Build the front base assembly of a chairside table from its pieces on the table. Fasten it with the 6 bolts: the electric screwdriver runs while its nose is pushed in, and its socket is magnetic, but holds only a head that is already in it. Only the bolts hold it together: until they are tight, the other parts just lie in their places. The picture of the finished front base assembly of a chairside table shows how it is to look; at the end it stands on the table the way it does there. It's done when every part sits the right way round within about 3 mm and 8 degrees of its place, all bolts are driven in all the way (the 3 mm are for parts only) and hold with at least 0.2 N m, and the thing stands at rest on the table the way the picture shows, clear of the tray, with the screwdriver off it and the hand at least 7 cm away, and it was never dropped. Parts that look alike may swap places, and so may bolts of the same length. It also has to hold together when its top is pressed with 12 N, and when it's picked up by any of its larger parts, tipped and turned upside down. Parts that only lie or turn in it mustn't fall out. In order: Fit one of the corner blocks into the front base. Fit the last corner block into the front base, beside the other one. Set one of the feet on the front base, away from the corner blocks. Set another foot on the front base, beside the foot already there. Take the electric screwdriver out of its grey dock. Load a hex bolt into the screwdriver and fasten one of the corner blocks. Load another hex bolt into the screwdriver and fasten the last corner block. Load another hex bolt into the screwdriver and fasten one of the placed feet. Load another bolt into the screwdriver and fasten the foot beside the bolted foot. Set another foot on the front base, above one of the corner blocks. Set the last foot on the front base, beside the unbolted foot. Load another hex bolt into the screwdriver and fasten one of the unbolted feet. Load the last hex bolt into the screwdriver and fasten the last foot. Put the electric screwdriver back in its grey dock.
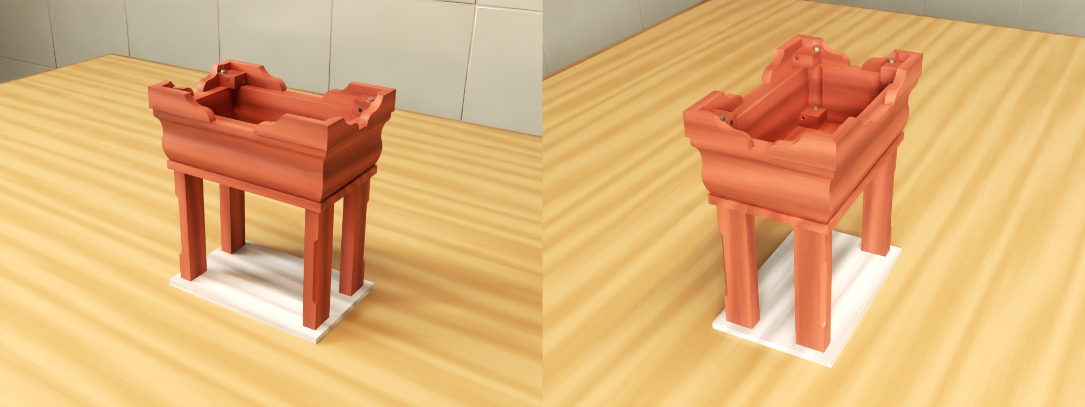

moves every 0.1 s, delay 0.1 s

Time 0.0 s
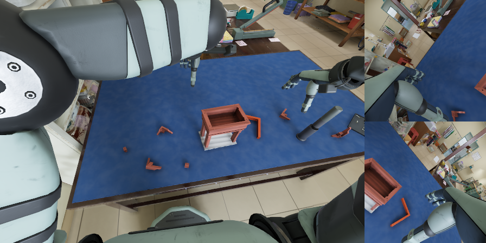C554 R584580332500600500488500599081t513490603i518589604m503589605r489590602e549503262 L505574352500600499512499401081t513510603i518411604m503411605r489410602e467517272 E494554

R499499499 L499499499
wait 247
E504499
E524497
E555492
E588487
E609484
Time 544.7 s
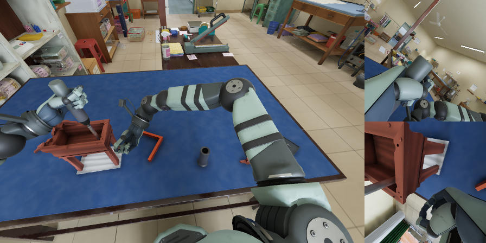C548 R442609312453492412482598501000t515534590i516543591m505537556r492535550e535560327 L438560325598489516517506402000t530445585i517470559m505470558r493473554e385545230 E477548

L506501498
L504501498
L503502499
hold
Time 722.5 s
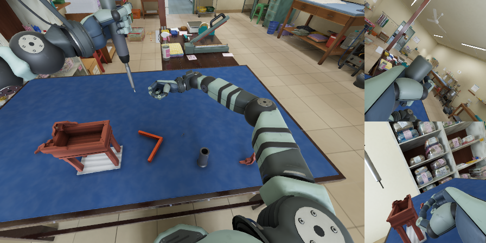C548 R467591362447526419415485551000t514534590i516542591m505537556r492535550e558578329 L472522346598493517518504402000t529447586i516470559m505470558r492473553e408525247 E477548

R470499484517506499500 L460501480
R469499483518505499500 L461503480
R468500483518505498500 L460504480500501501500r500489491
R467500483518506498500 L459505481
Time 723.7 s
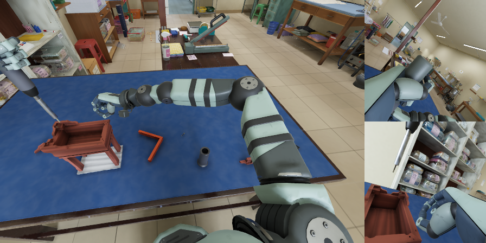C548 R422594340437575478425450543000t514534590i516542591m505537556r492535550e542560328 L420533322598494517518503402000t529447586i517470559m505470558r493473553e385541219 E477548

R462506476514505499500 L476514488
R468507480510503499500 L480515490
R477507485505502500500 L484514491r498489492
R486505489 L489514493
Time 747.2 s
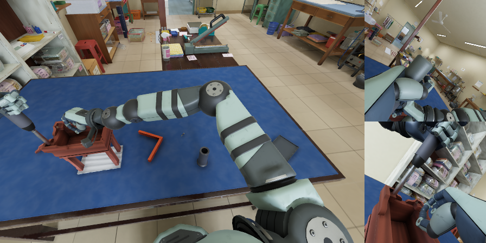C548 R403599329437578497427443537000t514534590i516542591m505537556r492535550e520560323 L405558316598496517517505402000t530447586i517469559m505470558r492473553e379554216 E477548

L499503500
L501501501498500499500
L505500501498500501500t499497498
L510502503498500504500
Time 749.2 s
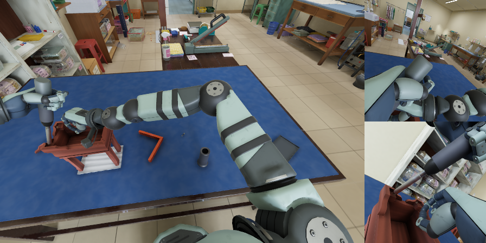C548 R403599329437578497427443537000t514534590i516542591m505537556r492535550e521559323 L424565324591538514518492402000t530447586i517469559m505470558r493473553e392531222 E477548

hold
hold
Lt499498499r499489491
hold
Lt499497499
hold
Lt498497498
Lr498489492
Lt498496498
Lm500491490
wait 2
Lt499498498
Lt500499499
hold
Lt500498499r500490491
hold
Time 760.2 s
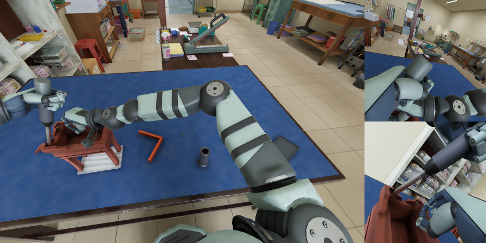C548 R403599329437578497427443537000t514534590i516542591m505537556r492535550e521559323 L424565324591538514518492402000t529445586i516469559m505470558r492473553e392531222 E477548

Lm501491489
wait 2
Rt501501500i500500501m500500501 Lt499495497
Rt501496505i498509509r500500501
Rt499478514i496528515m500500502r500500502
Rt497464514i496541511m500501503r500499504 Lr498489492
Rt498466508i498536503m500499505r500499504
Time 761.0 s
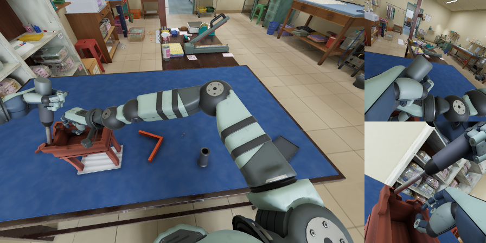C548 R403599329437578497427443537015t515521601i513561604m505537557r492535551e521559323 L424565324591538514518492402000t529445586i517469559m505470558r492473553e392531222 E477548

Rt499476499i501520497m500499504r500499504
Rt500488497i501507498m500499503
hold
Lm500491490r500490491
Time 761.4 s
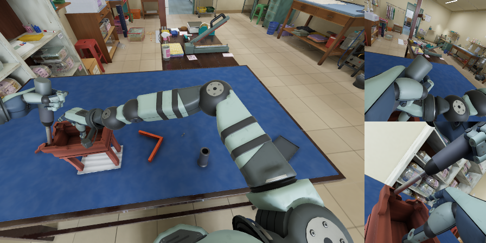C548 R403599329437578497427443537058t513491604i513586605m505536562r492534555e521559323 L424565324591538514518492402000t529445586i516469559m505470558r492473553e392531222 E477548

hold
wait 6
R504497501 L501494499
R507494503t500507502i500498501 L500489500
R513490506t500510501i500495501 L499482501
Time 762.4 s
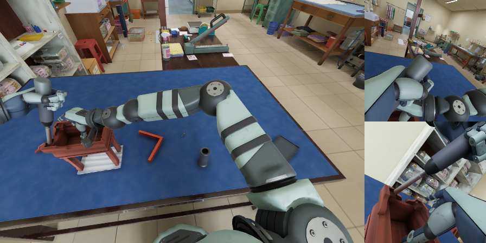C548 R404599329437578497427443537060t513490603i513587604m505536562r492534556e521559323 L424565324592538514518492402000t529445586i517469559m505470558r492473553e392531222 E477548

R519486508500501500500t500512501i500492501 L496476501501499500500
R527483512499503499500t500512500i500491500e523492505 L488473501502496498500
R532483514499505499500t500511500i500490500 L479472500504494496500m499491489
R537484515499507499500t500505500i500490500 L471473498506492493500
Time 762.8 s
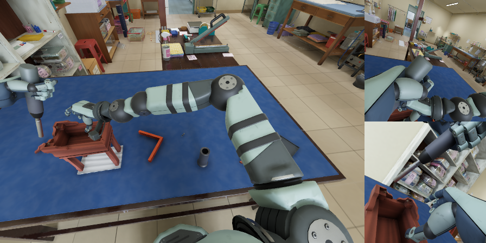C548 R411594333438578498428443539043t513503604i513579606m505536562r492534556e529556324 L420556325592536517521493403000t529445586i517469559m505470558r492473553e392530220 E477548

R542486517499509498500t500505500i500495500 L464476497507490491500
R545489517498512498500t500504500i500496500 L460480496507489490500m500491489
R546491517497514498500i500496500 L459484496508489490500
R546494516497515499500t500501500i500497500e532494497 L459489497508488490500
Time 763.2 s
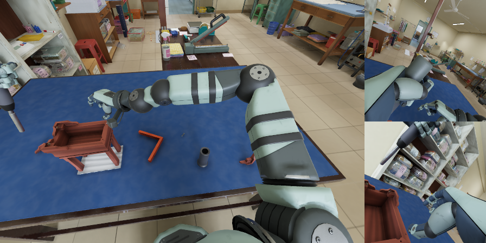C548 R429588341440580505433446551031t513510604i513570606m505536562r492534556e544550325 L404545324592521533534498406000t529445586i516469559m504470558r492473553e388536215 E477548

R546496516496517500500t500504500i500495500m500500498r500500498 L460491498508488489500
R545499515496517501500t500505500i500495500m500500497 L463492497507490491500
R544501513496517502500t500501500i500500499m500500501r500500501 L466492497505492493500m501491489
R542502512495517503500t500498500i500502500m500500502r500500501 L475492497504494495500
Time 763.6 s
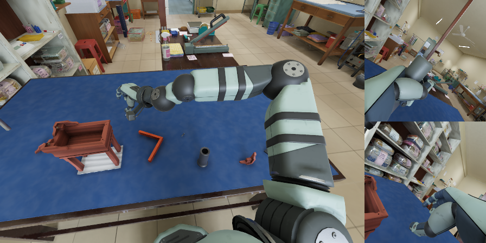C548 R448587349442580515448449569024t513514604i513564606m505536561r492534554e559547323 L386541324587502550550503413000t529445586i516469559m504470558r492473553e384544211 E477548

R540502511495516504500e522503496 L484493498502497497500
R538503510495516505500 L493495499
R537505510495516506500 Li502493488
R537505510495516506500 Lt499495496
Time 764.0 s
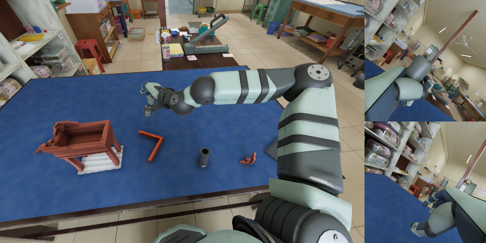C548 R466588355442578523470453583027t513512604i513566606m505536562r492534555e569548321 L377538324584495554554503416000t529445586i516469559m505470558r492473553e382547212 E477548

R536504509495515507500
R535504509495515508500 Lt499499499m500491489
R535506509495515508500 Lt499500500
R535508509495514509500e516511496
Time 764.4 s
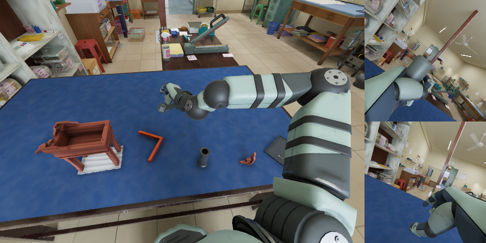C548 R481591360440574531495458591027t513512604i513566606m505536562r492534555e577549318 L377538324584495554554503416000t529445585i517469559m505470558r492473553e382547212 E477548

R534508509495514510500
R533508508495514510500
R533509508495513510500
R533510508494513511500 Lr499489492
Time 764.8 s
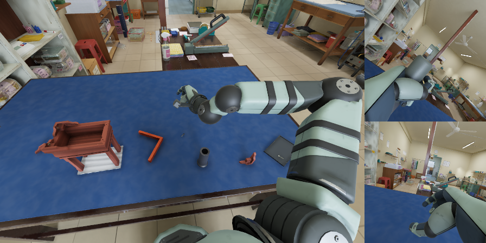C548 R495594364437567539521467592027t513512604i513566606m505536562r492534555e585554316 L377538324584495554554503416000t529447586i517469559m505470558r492473553e382547212 E477548

R534511509494513511500
R535511508495512511500 Li501493488
R537512508495512512500
R539514509495512513500
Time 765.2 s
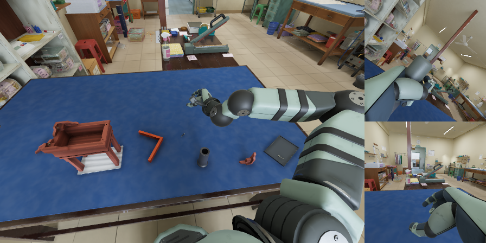C548 R510599369435560545543480588027t513512604i513566606m505536562r492534555e594560311 L377538324584495554554503416000t529447586i517469559m505470558r492473553e382547212 E477548

R539517510495511512500
R537518509496509510500
R533517508497507508500
R525515506498504505500 Lt499498499
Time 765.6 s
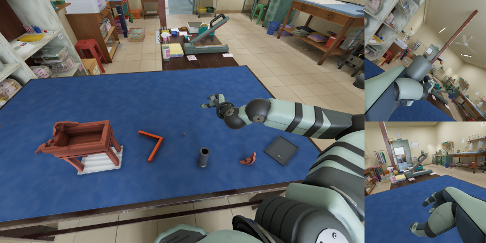C548 R526606374433552552559496581027t513512604i513566606m505536562r492534555e605570302 L377538324584495554554503416000t529447586i517469559m505470558r492473553e382547212 E477548

R517511504 Lt499497499m499491489
R509506501 L500499499
hold
Lm500491489
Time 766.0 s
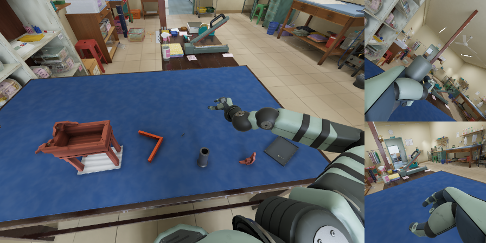C548 R534611376432550554562500578027t513512604i513566606m505536562r492534555e610575296 L377538324584495554554503416000t529446586i517469559m504470558r492473553e382547212 E477548

Lt499496498r499490491
hold
hold
B500503494
Lm501491489 B501511480
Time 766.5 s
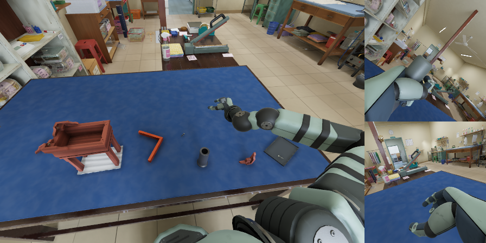C548 R534611376432550554562500579027t513512604i513566606m505536562r492534555e610575296 L377538324584495554554503416000t529446586i517469559m504470558r492473553e382547212 E477548

Lt499496497 B503520463
Lt498495497 B504527450
B504532441
B505535436
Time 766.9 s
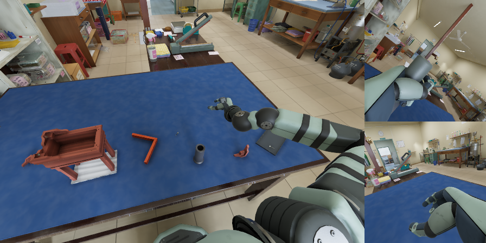C548 R534611376432550553562500579027t513512604i513566606m505536562r492534555e610575299 L376538324584495554555503416000t529446586i517469559m505470558r492473553e383547210 E477548

R501499499 B505534436
Lm500491489 B504531443
B503525455
Lt499495497 B502516470
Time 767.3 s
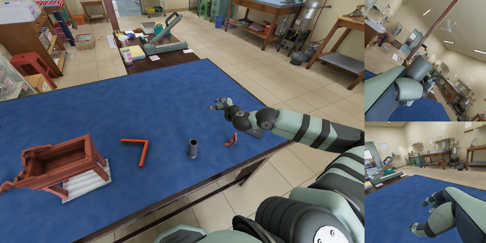C548 R534611376432551554562500579027t513512604i513566606m505536562r492534555e611575298 L377539324584495554554503416000t529446586i517469559m505470558r492473553e384547211 E477548

B501507485
Lt498495496 B499505489
B497511478
B495521462
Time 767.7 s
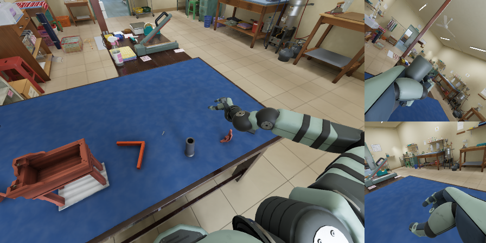C548 R534611376432550553562500578027t513512604i513566606m505536562r492534555e610575296 L377538324584495554554503416000t529445586i517469559m505470558r492473553e382547211 E477548

B494529448
B493534439
B493535435
B493534437
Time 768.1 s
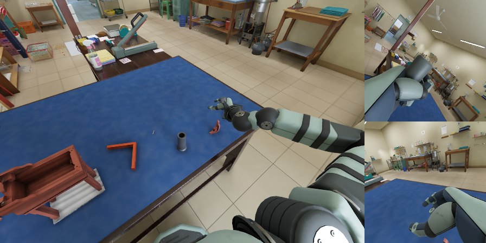C548 R534611376432550554562500579027t513512604i513566606m505536562r492534555e610575300 L377538324584495554554503416000t529445585i517469559m505470558r492473553e384547211 E477548

B494531444
Lr499489492 B495524455
Lt499496498 B496516470
B498507487
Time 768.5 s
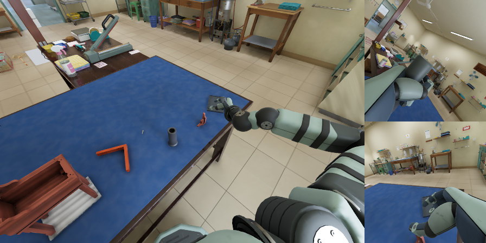C548 R534611377432551554562500579027t513512604i513566606m505536562r492534555e610575298 L377539324584495554554503416000t529445585i517469559m505470558r492473553e383547212 E477548

hold
hold
hold
hold
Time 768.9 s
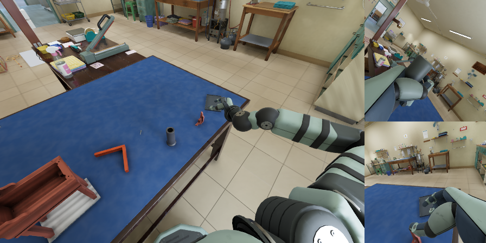C548 R534611376432550553562500578027t513512604i513566606m505536562r492534555e610575295 L377538324584495554554503416000t529445586i517469559m505470558r492473553e381547212 E477548

Lm499491489
Lt498495497
hold
Li501493488m500491489
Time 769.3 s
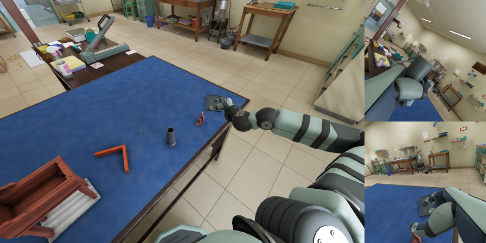C548 R534611376432550554562500579027t513512604i513566606m505536562r492534555e610575296 L377538324584495554554503416000t529445586i517469559m504470558r492473553e382547213 E477548

hold
hold
hold
hold
Lm501491489
hold
hold
hold
hold
hold
hold
hold
hold
Lm500491489
hold
Lr499490491
hold
Lt499495496
hold
hold
hold
hold
hold
Lt499496498i502493489
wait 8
Li501493488
hold
Lt498495497r499489492
hold
hold
hold
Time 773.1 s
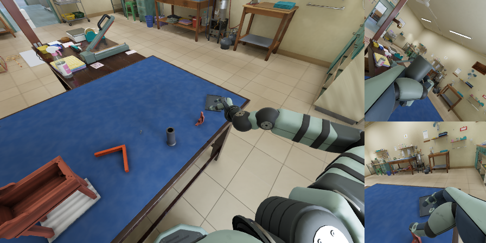C548 R534611376432550554562500579027t513512604i513566606m505536562r492534555e610575296 L377538324584495554554503416000t529445585i517469559m505470558r492473553e382547212 E477548

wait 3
Lr500489492
hold
R501503498
R502509497 Li502493488
R504515496
R505520496 Lt499496497m499491490
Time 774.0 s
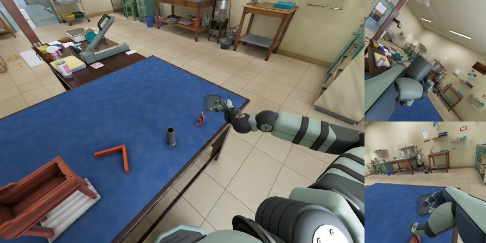C548 R534614376432551553562500579027t513512604i513566606m505536562r492534555e610575295 L377538324584495554554503416000t529445585i517469559m505470558r493473553e382547212 E477548

R506528495 Lt499499499r499490491
R505534495
R503536496 Lt500499500r498490491
R501536499 Lt500499500
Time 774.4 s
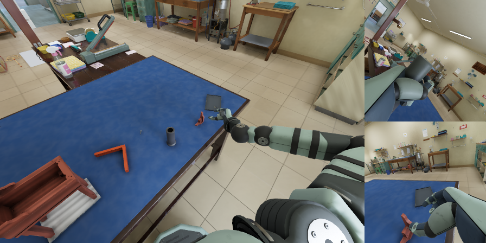C548 R536627374432551553562500578027t513512604i513566606m505536562r492534555e611578295 L377538324584495554554503416000t529446586i517469559m504470558r493473553e382547213 E477548

R498529501501500501500 Li501493488m500491489
R495519503 Lt499498499
R496509502 Lm501491489
hold
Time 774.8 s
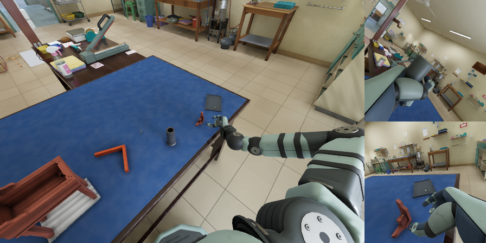C548 R535639375432550554562500579027t513512604i513566606m505536562r492534555e605579302 L377538324584495554554503416000t530447587i517469558m504470558r492473553e382547212 E477548

Lt498497498
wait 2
Lt499497498r500489492
Lt499496498
hold
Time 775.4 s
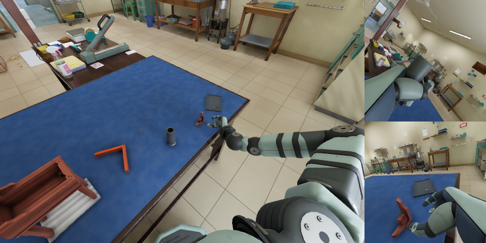C548 R535639375432550554562500579027t513512604i513566606m505536562r492534555e605579303 L377538324584495554554503416000t529446586i517469558m505470558r492473553e382547212 E477548

hold
hold
Lt498496497
Lm500491490
hold
hold
hold
Lt499496498r498490492
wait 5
Lt498495497
Lr500489492
hold
hold
Lt499495497
Lr499490491
R500500499 Lm500491489
R497502502
R493504506
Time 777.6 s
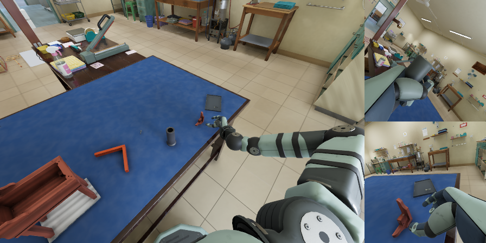C548 R534639375432550554562500579027t513512604i513566606m505536562r492534555e604579303 L377538324584495554554503416000t529445586i517469558m505470558r492473553e382547212 E477548

R490506508
R489507508 Lt498495496
R490507508
R491506507
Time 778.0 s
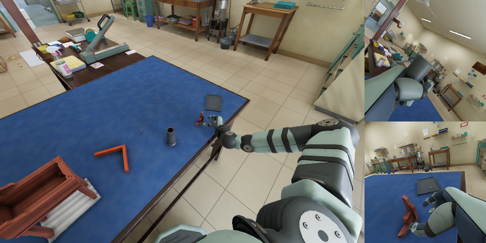C548 R530642379432550554562500579027t513512604i513566606m505536562r492534555e599579309 L377538324584495554554503416000t529445585i517469558m505470558r492473553e382547212 E477548

R492505506
R494505505
R495504504
R495503504
